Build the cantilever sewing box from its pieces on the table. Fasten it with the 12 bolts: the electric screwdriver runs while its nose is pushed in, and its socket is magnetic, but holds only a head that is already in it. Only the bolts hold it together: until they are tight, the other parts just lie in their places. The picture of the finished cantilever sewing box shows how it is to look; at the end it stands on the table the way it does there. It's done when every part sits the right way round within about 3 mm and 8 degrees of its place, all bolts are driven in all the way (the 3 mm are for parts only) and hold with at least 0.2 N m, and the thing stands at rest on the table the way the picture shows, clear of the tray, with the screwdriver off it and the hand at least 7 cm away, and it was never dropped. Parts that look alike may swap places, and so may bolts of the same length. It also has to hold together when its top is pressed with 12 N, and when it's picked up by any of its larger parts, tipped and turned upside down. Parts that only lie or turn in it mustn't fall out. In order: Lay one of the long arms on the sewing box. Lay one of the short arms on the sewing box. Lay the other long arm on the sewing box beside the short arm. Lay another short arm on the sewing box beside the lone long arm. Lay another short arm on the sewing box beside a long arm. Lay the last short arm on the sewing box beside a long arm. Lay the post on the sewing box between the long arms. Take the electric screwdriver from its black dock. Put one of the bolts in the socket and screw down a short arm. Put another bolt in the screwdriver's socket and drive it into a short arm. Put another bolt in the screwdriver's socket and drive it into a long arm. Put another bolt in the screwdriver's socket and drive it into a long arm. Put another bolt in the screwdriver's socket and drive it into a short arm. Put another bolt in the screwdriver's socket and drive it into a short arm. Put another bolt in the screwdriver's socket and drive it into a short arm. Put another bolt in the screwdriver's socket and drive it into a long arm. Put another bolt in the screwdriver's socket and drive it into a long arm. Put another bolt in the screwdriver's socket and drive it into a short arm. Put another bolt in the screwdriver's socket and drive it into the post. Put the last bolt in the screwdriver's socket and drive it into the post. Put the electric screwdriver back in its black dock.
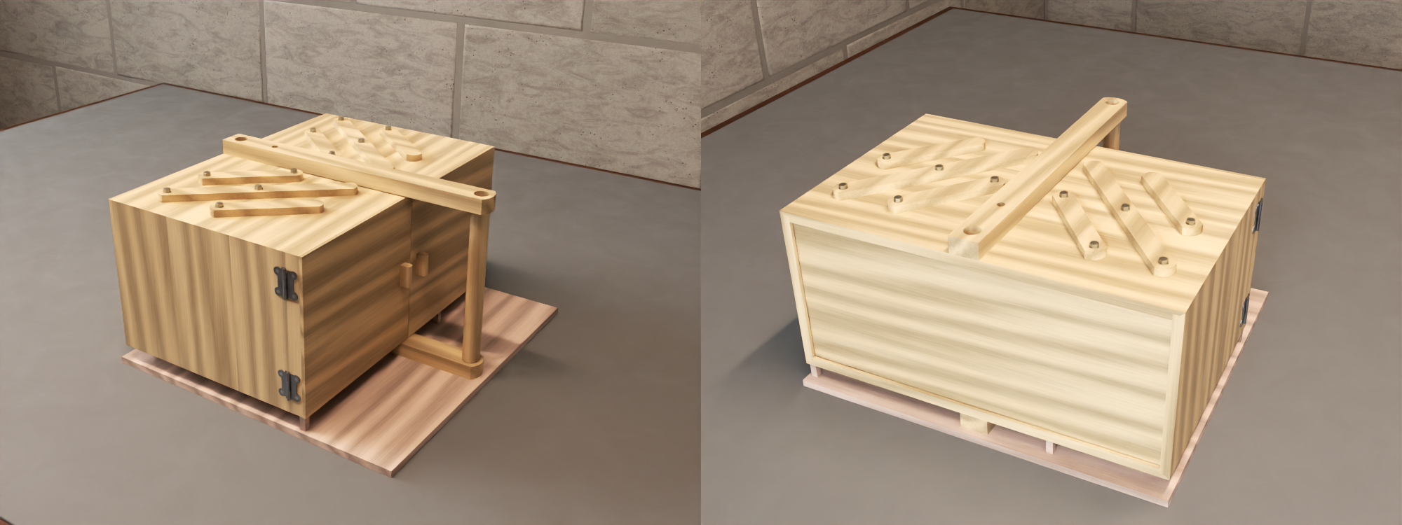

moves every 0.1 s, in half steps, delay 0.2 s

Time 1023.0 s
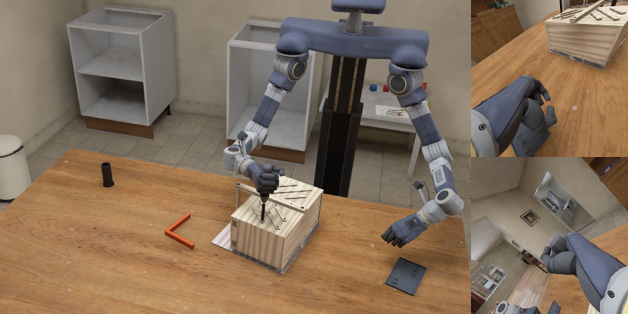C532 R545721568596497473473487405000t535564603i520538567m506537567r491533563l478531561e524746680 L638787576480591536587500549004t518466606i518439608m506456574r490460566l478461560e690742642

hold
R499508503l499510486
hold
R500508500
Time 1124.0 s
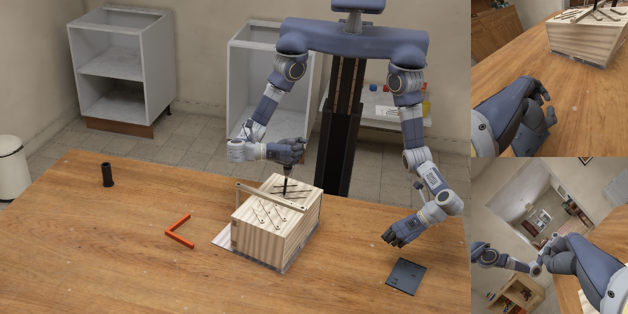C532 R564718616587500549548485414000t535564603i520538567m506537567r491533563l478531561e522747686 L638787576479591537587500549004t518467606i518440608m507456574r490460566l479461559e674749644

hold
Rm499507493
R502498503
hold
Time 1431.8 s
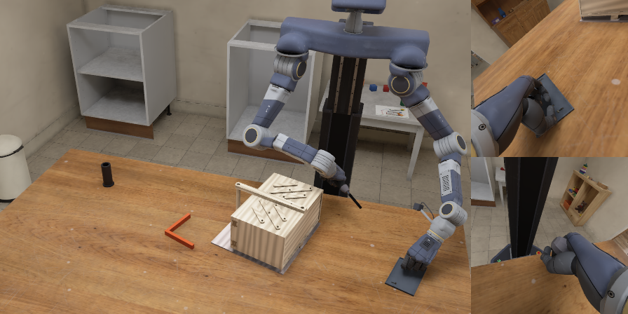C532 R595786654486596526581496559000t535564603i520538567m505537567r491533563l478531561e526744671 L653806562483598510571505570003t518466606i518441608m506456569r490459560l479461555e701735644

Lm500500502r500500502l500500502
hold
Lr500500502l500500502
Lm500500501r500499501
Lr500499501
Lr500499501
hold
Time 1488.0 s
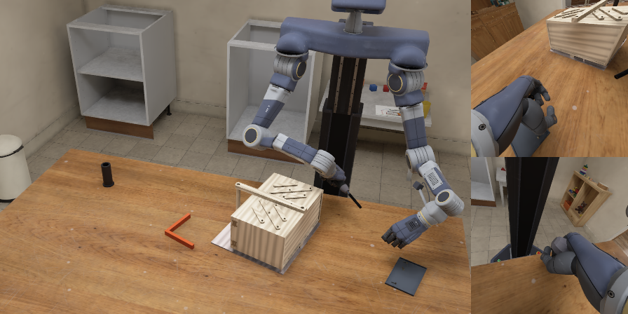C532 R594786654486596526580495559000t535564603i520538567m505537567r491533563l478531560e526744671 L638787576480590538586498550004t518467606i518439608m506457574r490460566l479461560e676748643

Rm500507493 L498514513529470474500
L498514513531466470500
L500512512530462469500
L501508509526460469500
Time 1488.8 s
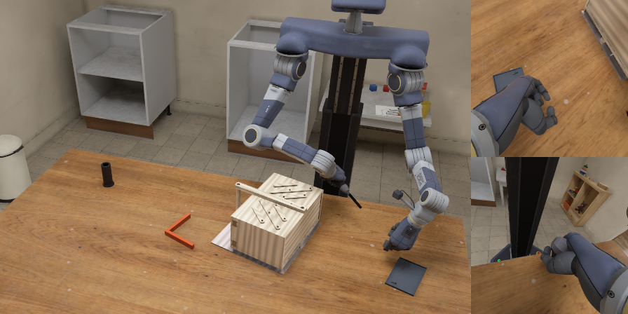C532 R594786654486596526580495559000t535564603i520538567m505537567r491533563l478531560e526744671 L638792581487576564543446572005t518468606i518438608m506457574r490460566l479461560e674748641

L506498499508454465500e498496489
L507498496505454465500
L509498495502454467500
L509496492497452467500
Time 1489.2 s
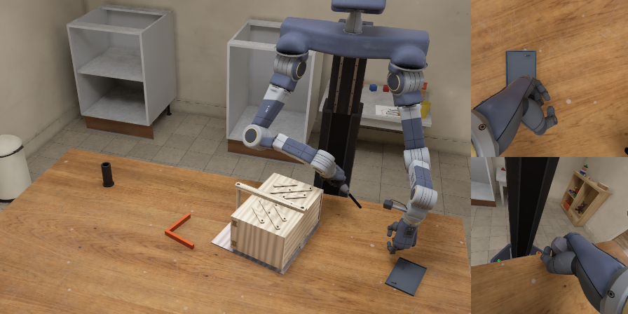C532 R594786654486596526580495559000t535564603i520538567m505537567r491533563l478531560e526744671 L640793581482573566495432573005t518468606i518438608m506457574r490460566l479461560e672748639

L508496491493452467500
L509498488488454468500
L511498487486454469500
Ri501507493m500508493 L512498484483454471500
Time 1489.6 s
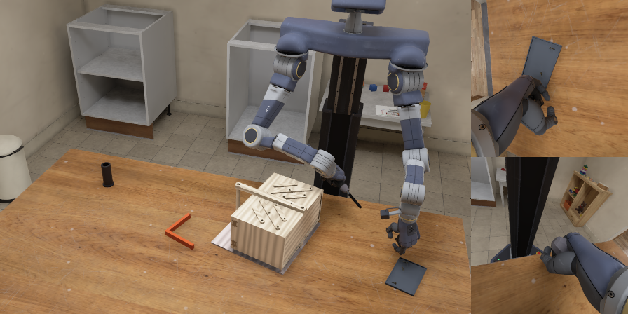C532 R594786654486596526580495559000t535564603i520538567m505537567r491533563l478531560e526744671 L642792578479580556453441566005t518468606i518438608m506457574r490460566l479461560e670748638

L513500483478454471500
L513502483475456473500
L512504481472458475500
L511504480467458475500e494500497
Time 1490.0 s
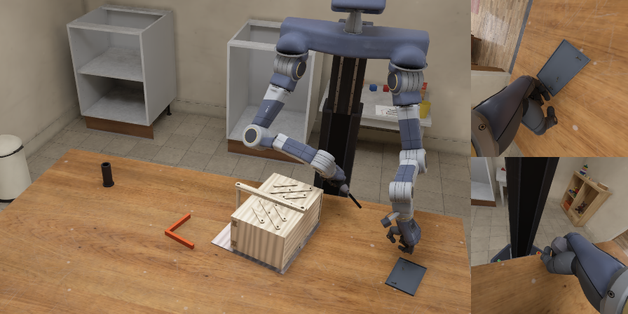C532 R594786654486596526580495559000t535564603i520539567m506537567r491533563l478531560e526744671 L644793574481590539424461552005t518468606i518438608m506457574r490460566l479461560e668748638

Rl500508488 L510506478465458476500
L510508478463462480500
L507508480462466483500
L506508483468472484500
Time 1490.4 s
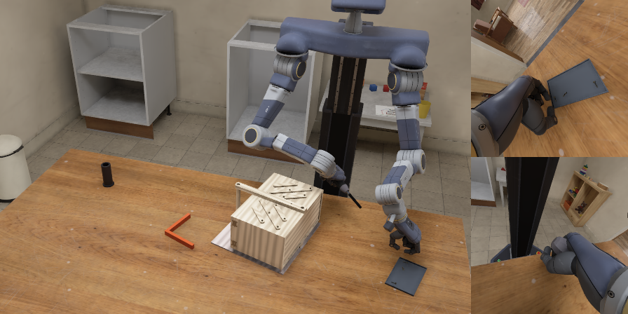C532 R594786654486596526580495559000t535564603i520539567m506537567r491533563l478531560e526744671 L647795567492599507404490527005t518468606i518438608m506457574r490460566l479461560e665749638

L504506486472478488500
Rm500507493 L502504492480486493500
Rr498510491 L502504496489492497500
Ri500506492 L502502499495496499500
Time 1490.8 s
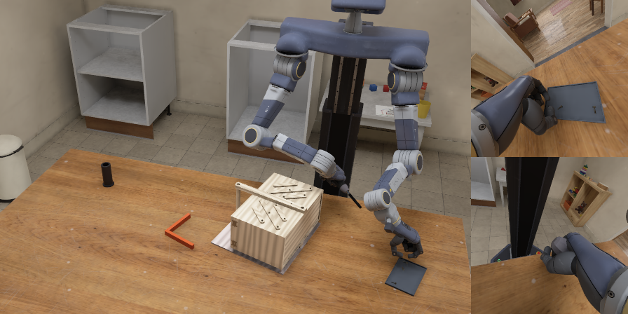C532 R594786654486596526580495559000t535564603i520539567m506537567r491533563l478531561e526744671 L649797562503599484400505508005t518468606i518438608m506457574r490460566l479461560e663749638

hold
L499498503
hold
Rr499510490
hold
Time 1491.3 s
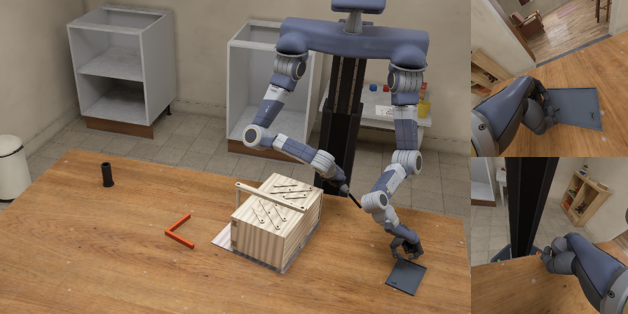C532 R594786654486596526580495559000t535564603i520539567m505537567r491533563l478531561e526744671 L649797561505598480400506506005t518468606i518438608m506457574r490460566l479461560e663749638

hold
Rl500508487
hold
hold
hold
hold
Rr499510490
Ri501506492m499507492
hold
hold
hold
hold
hold
hold
Rm500507493l501508487
hold
hold
hold
hold
Rl500508487
hold
hold
Ri501507493
hold
Rm500507493
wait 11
Ri500506492
Rm500507492
hold
hold
hold
hold
hold
Ri501506492
hold
hold
hold
Rm500507493
hold
hold
hold
hold
L501502502t500499499i500501499
L499508503t500496498i500504498m500500499r500500498l500500499
L500518504t501494497i501506497m500500497r500500497l500500497
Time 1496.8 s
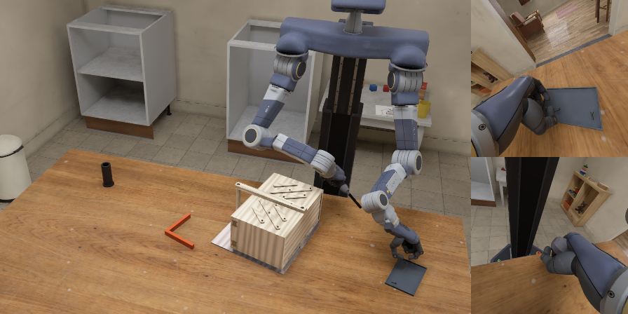C532 R594786654486596526580495559000t535564603i520538567m506537567r491533563l478531561e526744671 L649797561505598480400506506005t518468606i518439608m506457574r490460566l479461560e663749638

L500530504t501493497i501507497r500500497l501500497
L500536504t500502502i500498502m500500502r500500502l500500501
Rl500508486 L499532505m500500502r500500502l500500502
L498526504i499495502m500500502r500500502
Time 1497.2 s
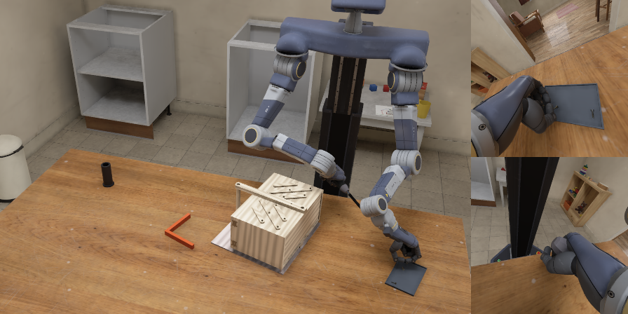C532 R594786654486596526580495559000t535564603i520538567m506537567r491533563l478531561e526744671 L649803562505598480400506506000t518462603i519445605m506457571r490460563l479461557e662749639

L499518503
L501510502
Ri501507493 L500508500
L500506500
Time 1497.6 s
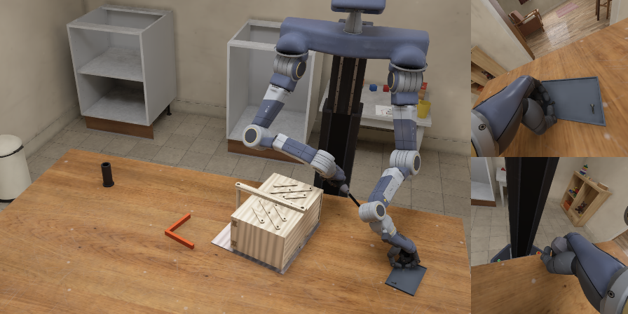C532 R594786654486596526580495559000t535564603i520538567m506537567r491533563l478531560e526744671 L649808562505598480400506506003t518466606i518439608m506457574r490460566l479461559e661749639

L501506502
Rl500508487 L501508502
L501508502502500499500t500502501
hold
hold
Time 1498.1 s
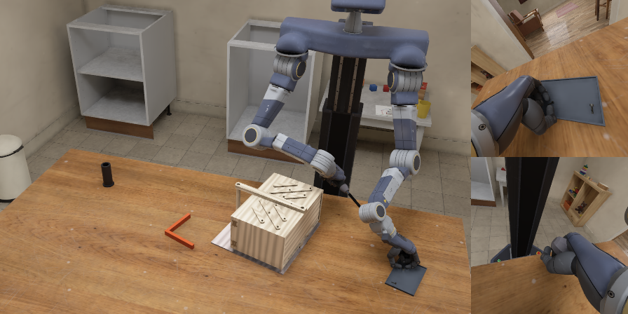C532 R594786654486596526580495559000t535564603i520539567m506537567r491533563l478531560e526744671 L649809562504598480400505506002t518465605i518439608m506457574r490460566l479461559e661749638

Lt500503502
Lt500503503
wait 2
L500508504t500497501i501505500
Ri500506492m499507493
Lt500497501i500505500
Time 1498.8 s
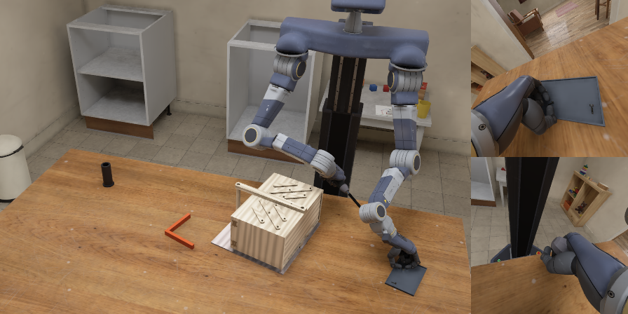C532 R594786654486596526580495559000t535564603i520539567m506537567r491533563l478531560e526744671 L649809561504598480400505506002t518465606i518440608m506457574r490460566l479461559e661749638

Li500505500
Lt499498501i500505500
hold
Lt499497501m500499501
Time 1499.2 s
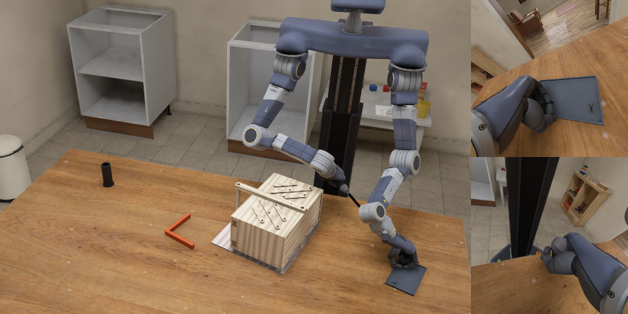C532 R594786654486596526580495559000t535564603i520538567m505537567r491533563l478531560e526744671 L649809561504598480400505506000t518462606i519446608m506457574r490460566l479461559e661749638

Rl501508487 Lt499497501
Rm500507493 Lt499501500
Lt500499499i501504498m500500499r500500499l500500499
Lt500498498i501505497m500500497r500500497l500500497
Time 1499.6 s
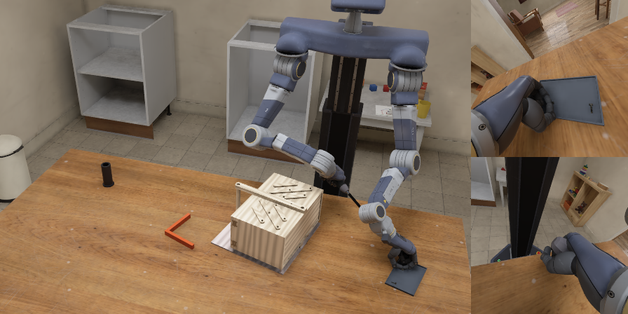C532 R594786654486596526580495559000t535564603i520538567m505537567r491533563l478531560e526744671 L649809561504598480400505506000t518460606i519447608m506457574r490460566l479461559e661749638

Lm500500497l501500497
Lt500497499m500500497r500500497
Rr500510490 Lm500500497r500500497l501499498
Lm500500497l500500498
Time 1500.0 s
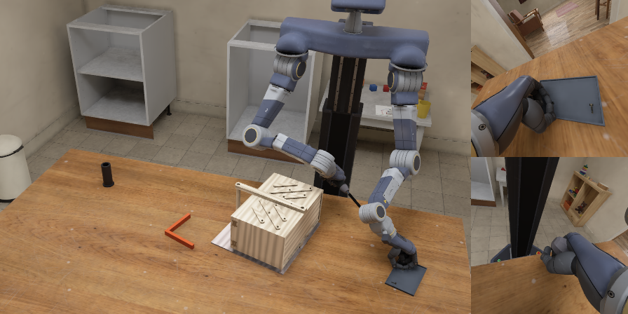C532 R594786654486596526580495559000t535564603i520538567m505537567r491533563l478531560e526744671 L649809561504598480400505506000t518461606i519448608m506456571r490460563l479461556e661749638

Ri501507493 Lm500500497r500500497l500500498
Rl500508487 Lm500500497l500499498
Rr499510490 Lm500500497r500499498
Rm500507493 Ll500499499
Lm500499498l500499499
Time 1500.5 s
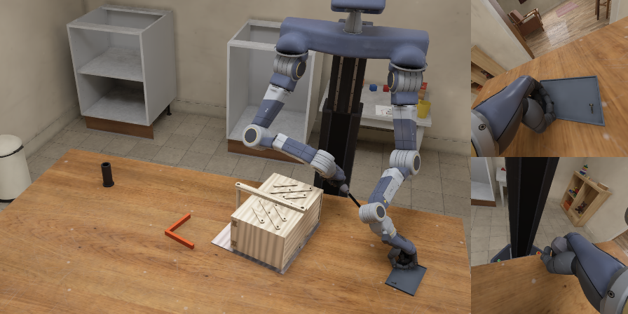C532 R594786654486596526580495559000t535564603i520539567m505537567r491533563l478531560e526744671 L649809561504598480400505506000t518461606i519448608m506456567r490460559l479460554e661749638

Rr498510490 Lr499499499
hold
hold
Lr500499499
Ri501506492
hold
hold
Rr499510491
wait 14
Rr499510490
Ri500507493
hold
hold
hold
L500504504
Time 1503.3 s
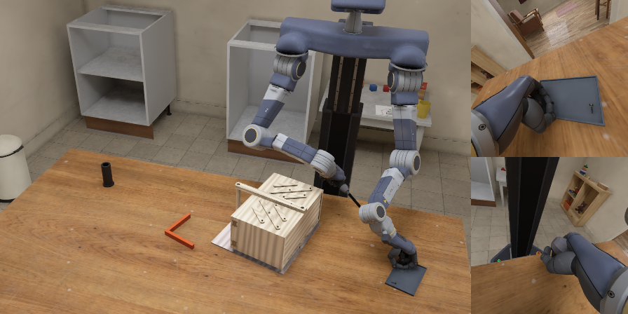C532 R594786654486596526580495559000t535564603i520539567m505537567r491533563l478531560e526744671 L649809561504598480400505506000t518461606i519448608m506455564r490458557l479459552e661749638

L500502504
L500498504502502499500
Rl500508488 L501492506504502500500
L501484509508506502500
Ri501506492 L500476512516510504500
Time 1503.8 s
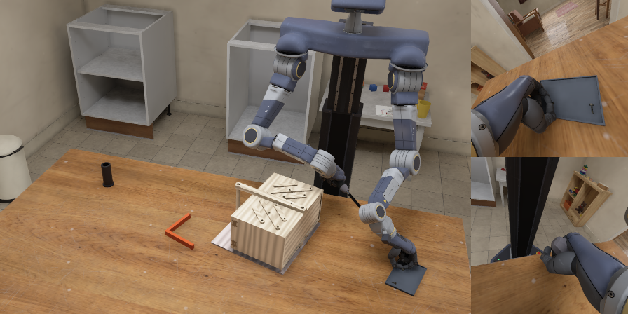C532 R594786654486596526580495559000t535564603i520539567m505537567r491533563l478531560e526744671 L649809562504598482400505506000t518461606i519448608m506455564r490458557l479459552e661749639

L501476518526514508500
L499478522533520513500
L497480527540526516500e517492490
L494482529542530520500
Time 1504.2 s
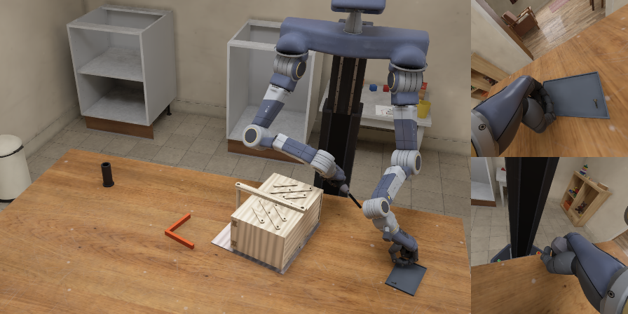C532 R594786654486596526580495559000t535564603i520539567m505537567r491533563l478531561e526744671 L649804565498600497401499516000t518461606i519448608m506455564r490458557l479459552e663749639

L492482530541532523500
L490482531537534525500
L488482530535534528500
Rr498510490 L487482529531534530500
